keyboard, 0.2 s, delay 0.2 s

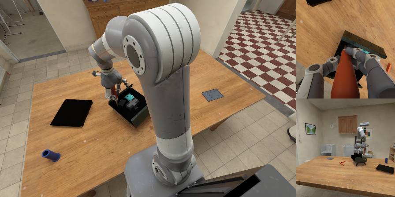R -194 563 473, 0 100 0, 34 0 94, 18, tips 0 -22 175, 30 7 177, 0 19 177, -30 94 176. Base. Camera 774, 0 79 62, 100 0 0

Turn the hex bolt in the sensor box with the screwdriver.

> w3 q13 x15
